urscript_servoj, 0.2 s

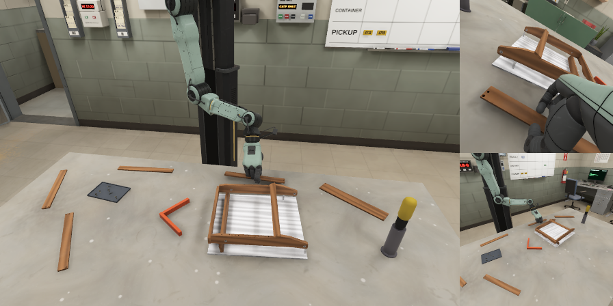R joints -88 5 84 -29 -66 70, 172 513 13, -10 12 -99, 89 46 -4, 12, tips 22 34 129, 23 77 130, 8 53 77, -14 50 69. Torso joints 730. Base. Camera 1011 1070 768, -64 -55 -53, -65 76 -1
servoj([-1.5379, 0.0904, 1.4673, -0.5005, -1.1567, 1.2181])
rq_move(229)
set_thumb([0.022, 0.034, 0.129])
set_index([0.023, 0.077, 0.130])
set_middle([0.008, 0.053, 0.077])
set_ring([-0.014, 0.050, 0.069])
set_torso([0.730])
set_base([0.000, 0.000, 0.0000])

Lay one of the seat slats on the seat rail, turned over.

servoj([-1.5381, 0.0872, 1.4917, -0.4956, -1.1767, 1.2068])
rq_move(255)
set_thumb([0.022, 0.038, 0.127])
set_index([0.024, 0.071, 0.128])
set_middle([0.008, 0.055, 0.075])
set_ring([-0.014, 0.051, 0.067])
set_base([0.000, 0.000, -0.0001])
